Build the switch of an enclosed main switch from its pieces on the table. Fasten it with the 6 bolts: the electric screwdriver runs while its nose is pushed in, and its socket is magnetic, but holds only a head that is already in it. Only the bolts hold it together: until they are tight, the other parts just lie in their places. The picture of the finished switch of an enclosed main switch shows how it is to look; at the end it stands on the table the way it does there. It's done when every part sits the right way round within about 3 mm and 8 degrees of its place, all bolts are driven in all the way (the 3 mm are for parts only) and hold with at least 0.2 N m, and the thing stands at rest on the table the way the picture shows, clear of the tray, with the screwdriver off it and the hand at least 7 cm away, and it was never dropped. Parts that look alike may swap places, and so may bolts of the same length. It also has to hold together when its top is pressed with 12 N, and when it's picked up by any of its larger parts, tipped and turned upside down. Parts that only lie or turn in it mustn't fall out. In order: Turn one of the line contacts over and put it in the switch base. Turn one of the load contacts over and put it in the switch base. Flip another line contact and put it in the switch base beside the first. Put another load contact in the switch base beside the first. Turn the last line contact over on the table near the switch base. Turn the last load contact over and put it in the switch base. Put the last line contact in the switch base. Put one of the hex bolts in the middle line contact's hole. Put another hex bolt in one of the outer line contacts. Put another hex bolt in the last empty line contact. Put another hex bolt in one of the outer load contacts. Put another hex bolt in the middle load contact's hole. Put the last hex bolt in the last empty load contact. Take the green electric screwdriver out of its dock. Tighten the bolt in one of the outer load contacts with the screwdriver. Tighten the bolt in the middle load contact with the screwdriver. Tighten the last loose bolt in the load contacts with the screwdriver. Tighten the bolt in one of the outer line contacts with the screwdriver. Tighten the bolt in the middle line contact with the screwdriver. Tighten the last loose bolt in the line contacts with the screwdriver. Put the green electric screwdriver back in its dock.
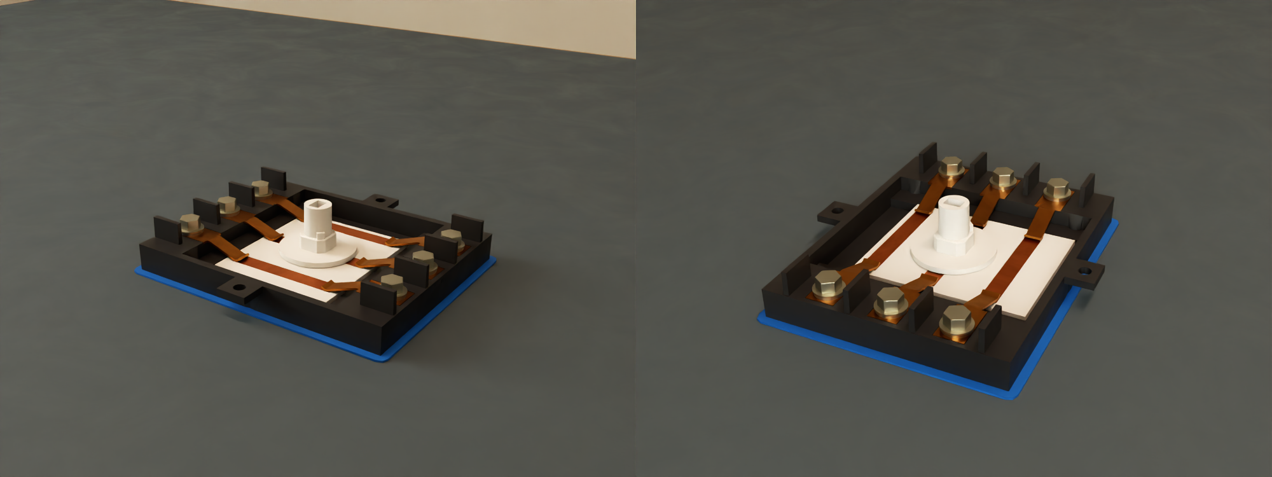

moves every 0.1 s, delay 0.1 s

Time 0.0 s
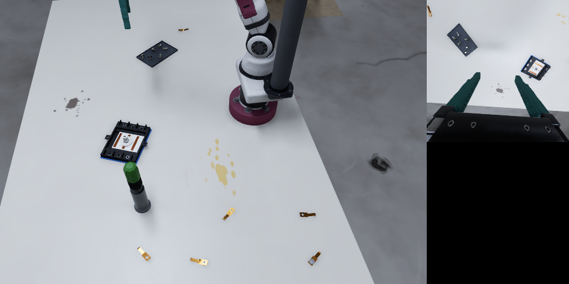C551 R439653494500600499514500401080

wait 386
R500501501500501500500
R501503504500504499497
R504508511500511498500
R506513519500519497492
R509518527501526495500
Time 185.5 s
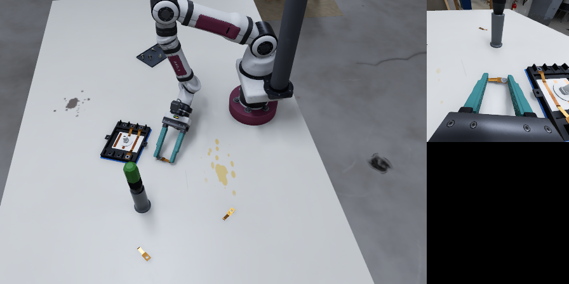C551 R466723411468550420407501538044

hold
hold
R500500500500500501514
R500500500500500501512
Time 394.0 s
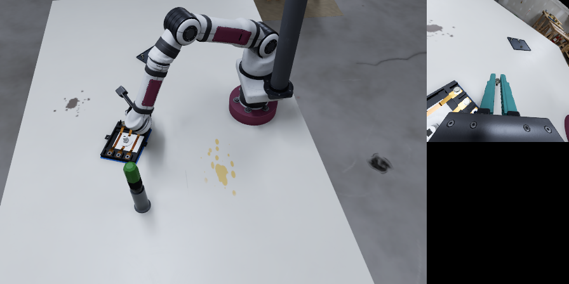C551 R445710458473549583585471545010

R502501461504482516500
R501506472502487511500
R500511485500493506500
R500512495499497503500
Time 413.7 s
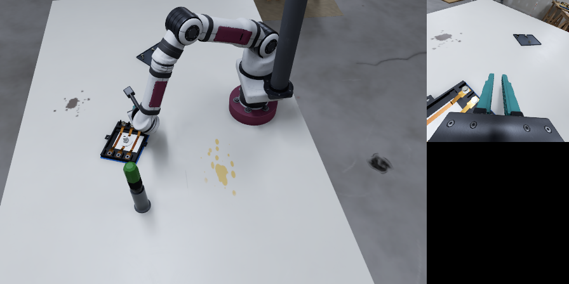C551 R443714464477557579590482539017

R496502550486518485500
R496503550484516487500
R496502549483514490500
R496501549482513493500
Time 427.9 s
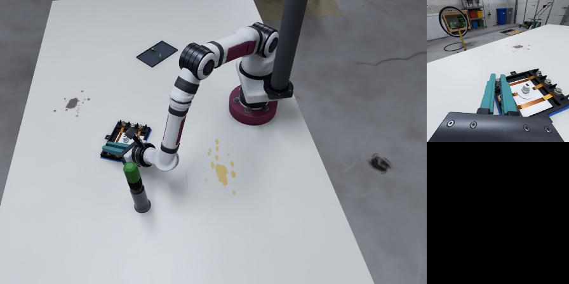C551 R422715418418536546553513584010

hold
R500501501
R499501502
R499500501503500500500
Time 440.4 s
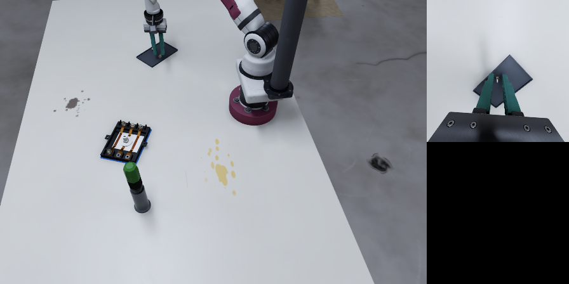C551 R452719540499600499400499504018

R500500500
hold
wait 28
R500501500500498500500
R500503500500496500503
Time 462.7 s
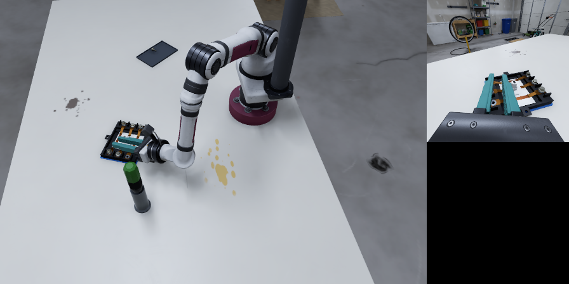C551 R430711424416529546552519583017

R503495533478524509500
R503496533478524510500
R503496532479524511500
R503497532480525512500
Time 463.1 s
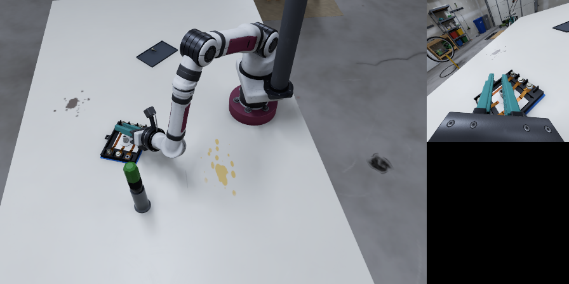C551 R432709437430536561570551551017

R503497531480525512500
R503498530481525513500
R502498529482526513500
R502498529483526514500
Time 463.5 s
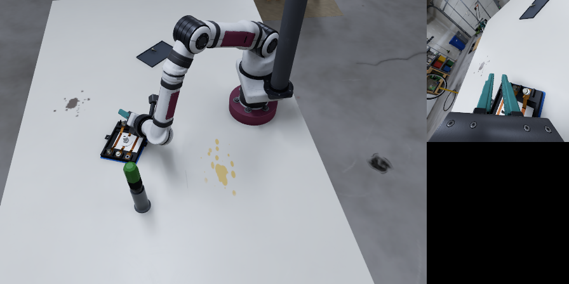C551 R433708450447544573569572506017

R503498529484526514500
R502499527485526514500
R502499527486526515500
R503499527487526515500
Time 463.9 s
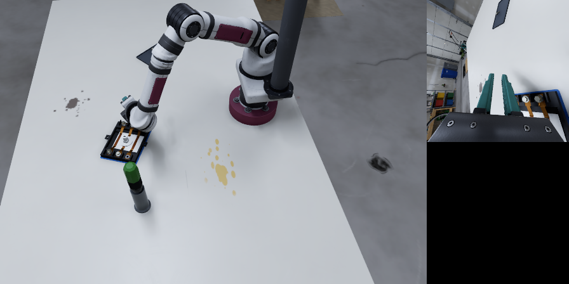C551 R434707462467553578546581464017

R503499527488527516500
R502500526488527516500
R502500526489527515500
R502500526490528515500
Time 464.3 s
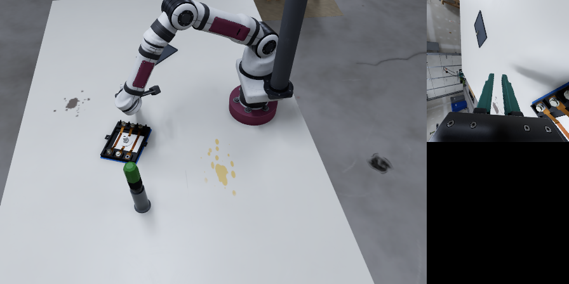C551 R435707474485562577507578438017

R502500526491528516500
R502500525491528516500
R502500525492528516500
R502501525493528515500
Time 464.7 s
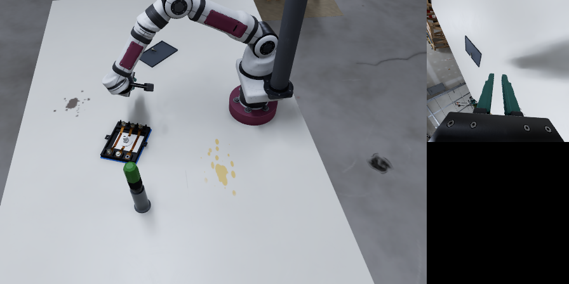C551 R435707484499570572468568434017

R502501525493529515500
R503501525494529515504
R503501526495529515500
R502502525495529515500
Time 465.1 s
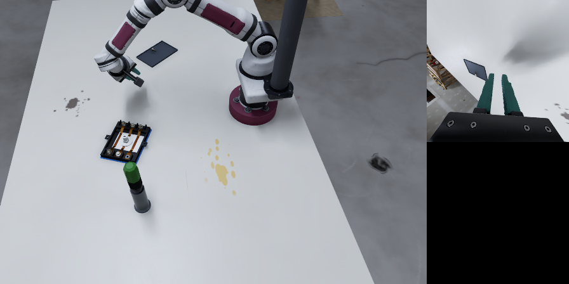C551 R437707496513579560425547454021

R501502525495530514497
R502502525496530514500
R503502525497530514500
R502502525497530513500
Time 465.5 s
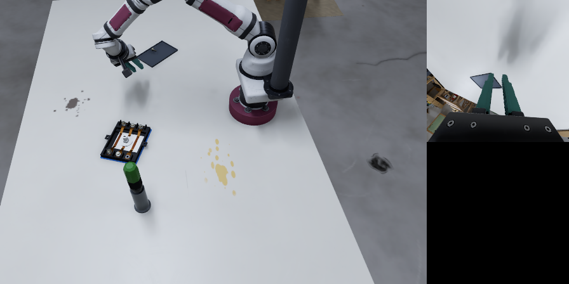C551 R438708507520586547404527491018

R501503525497531513500
R502503525497531512500
R503503526498530512500
R502503526498530512500
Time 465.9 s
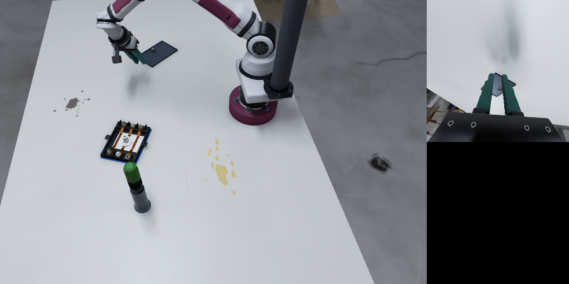C551 R439709518522592532407510536018

R502503527498531512500
R501503527498532511500
R501504526498531511500
R502505526498531510500
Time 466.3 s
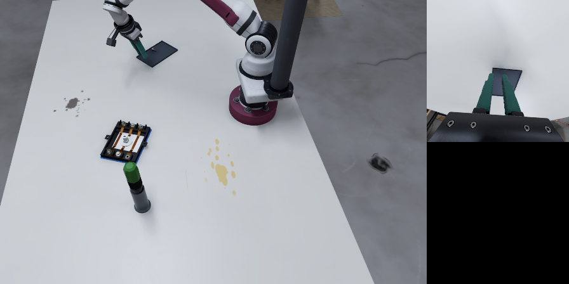C551 R440710529519596519433498574018

R503505526498531510500
R502505527498532510500
R502505527498532510500
R502506528498532509500
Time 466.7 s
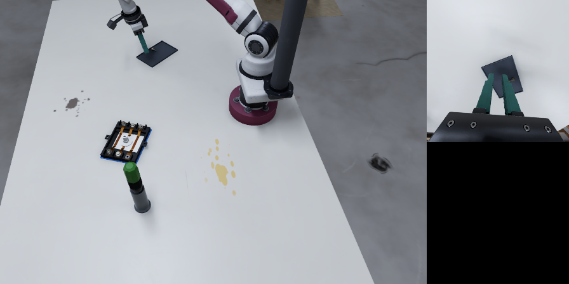C551 R441712539512599509469495595018

R502507527497531508500
R502509525497528508500
R502510519498522506500
R501510513499515504500
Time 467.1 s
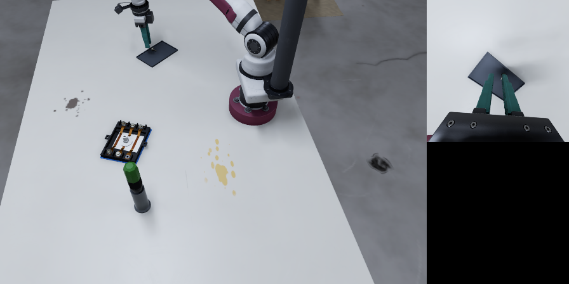C551 R442716551501600500519499598018

R500507507500507502500
R500504503500502501500
hold
hold
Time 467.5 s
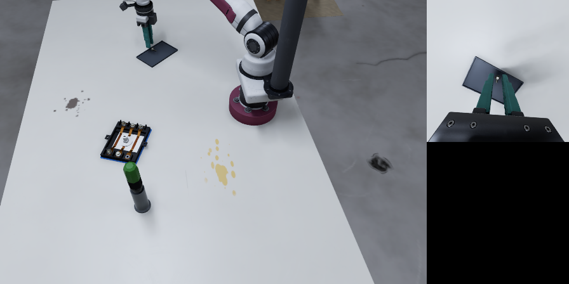C551 R442719553499600499529501596018

R500499500501500500500
hold
hold
hold
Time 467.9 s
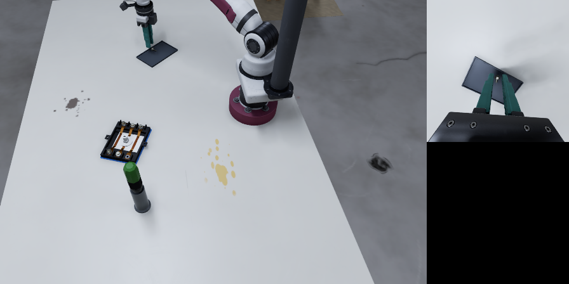C551 R442719553498600500529500596018

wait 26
R500501500
R500502500500501500500
R500504500500503500503
R500507500500505500500
R500509500500504500500
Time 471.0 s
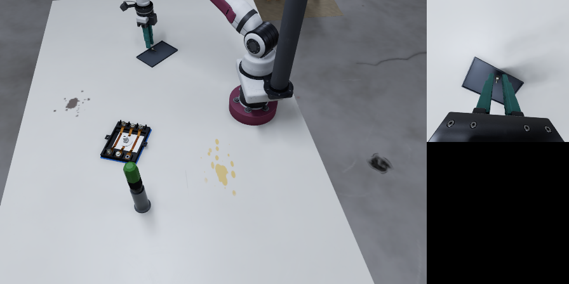C551 R442720553499600500531501595018

R500509500500503500496
R500507500
hold
R500501501
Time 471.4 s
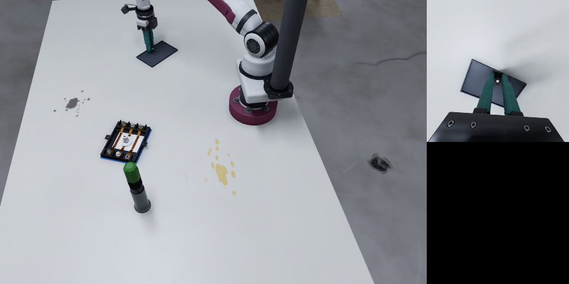C551 R442723553499600500536501593017

hold
R500500500500500500483
hold
hold
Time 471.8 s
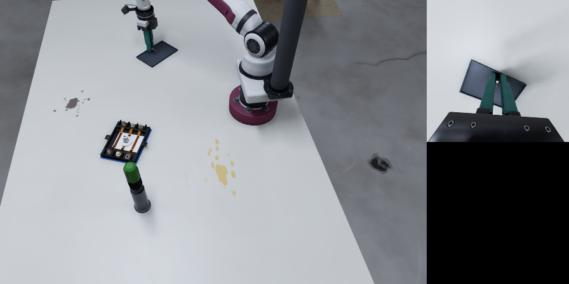C551 R442723554499600500536501593010

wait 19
R500499500
R500497500500499500500
R500492498500498500500
R500488495500495499500
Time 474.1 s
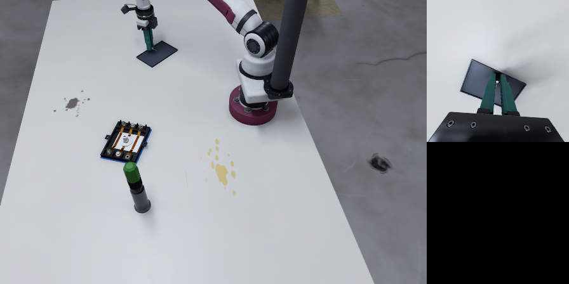C551 R442722553498600500534501594010

R500488489501488496500
R499489482502480494500
R499492476503473493500
R499494473503470492500
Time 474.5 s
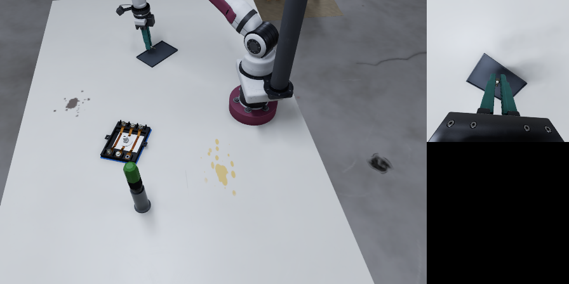C551 R441717546505600504507496600010

R500495472502469490500
R500495472502468490500
R499496472501468490500
R499496473501469490500
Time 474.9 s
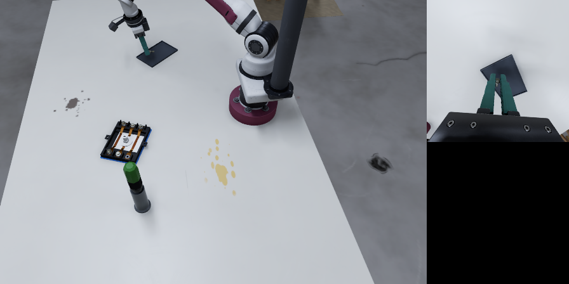C551 R441715536514598512466493594010

R500496474502469490500
R499496474502469490500
R499496473501468489500
R499497474501469488500
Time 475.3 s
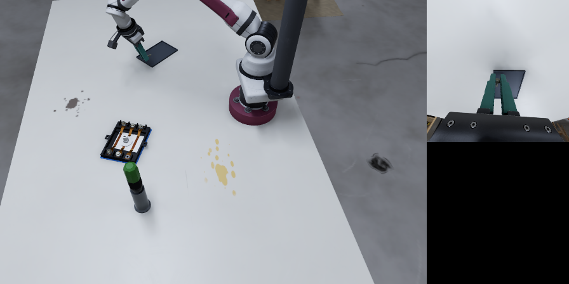C551 R441713525520595523426499567010

R499497475502469488500
R499497474502469488500
R499496474502470488500
R499496475502470488500
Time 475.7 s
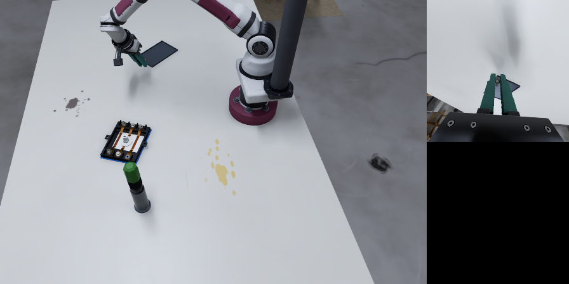C551 R440712512522590538403515522010

R499497475502470487500
R499498475503470487500
R500498475503470487500
R500498475503470486500
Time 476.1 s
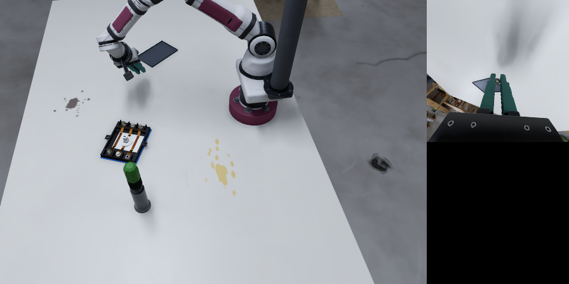C551 R440711502518584552408533479010

R499498475504471486500
R499498474505471486500
R500498474505470486500
R500498475506471485500
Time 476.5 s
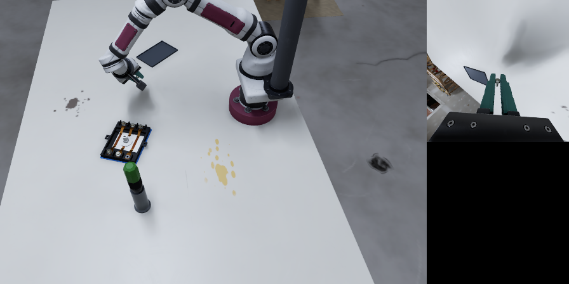C551 R439710490508577564434552446010

R499498475506471485500
R499498474507472485500
R500499474507472486500
R500499475508472485500
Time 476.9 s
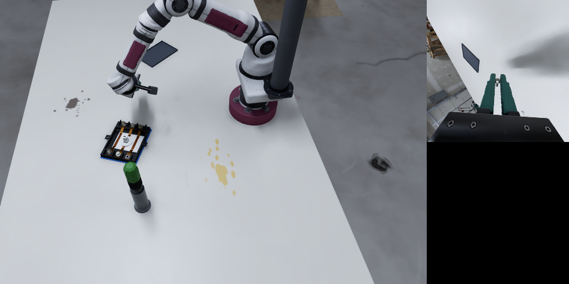C551 R439709481497570572470568433010

R499498475509472485500
R499498474510472485500
R499498473510472486500
R499499473511473486500
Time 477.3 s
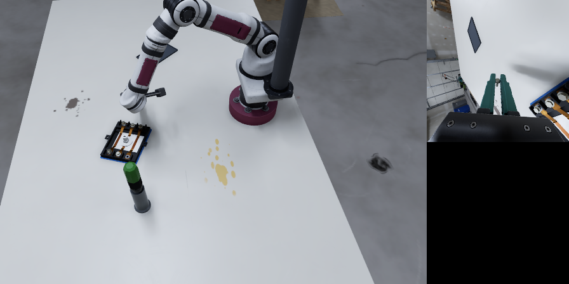C551 R439708468477561576519579442010

R499499473512473486500
R499499473513473486500
R499499473513473486500
R499499473514473486500
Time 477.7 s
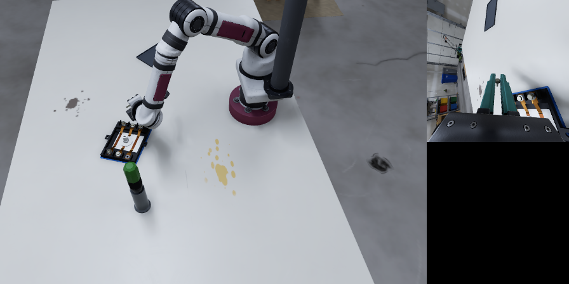C551 R438708458461554574550580468010

R499499472515474487500
R499499471516474488500
R499499471516474488500
R499499470517474489500
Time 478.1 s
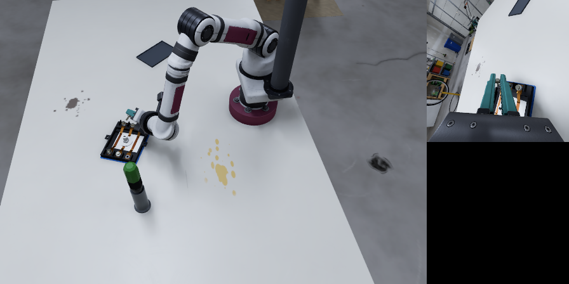C551 R438708444441547566571569516010

R498499469518474490500
R499500469519474490500
R499500468520475491500
R499500467520475492500
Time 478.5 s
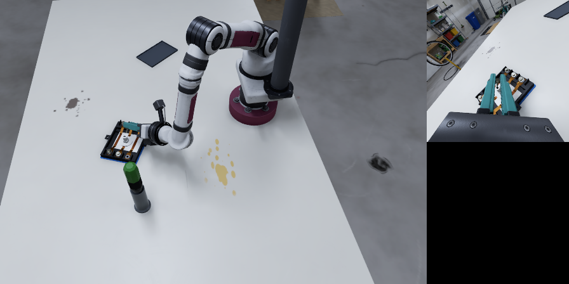C551 R438707433426541554567550554010

R498501467520476493500
R498502468520477494500
R500506473517481495500
R500510480513486497500
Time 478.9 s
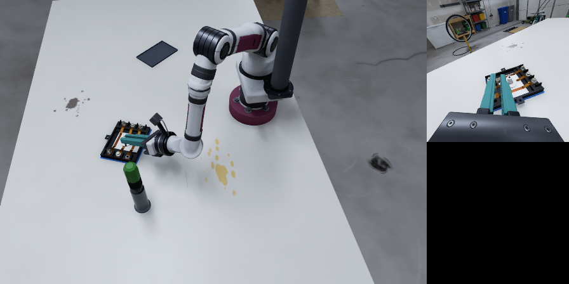C551 R437709418414535536545520587010

R500513488507491499500
R500513495503496499500
R500508499
R500504500
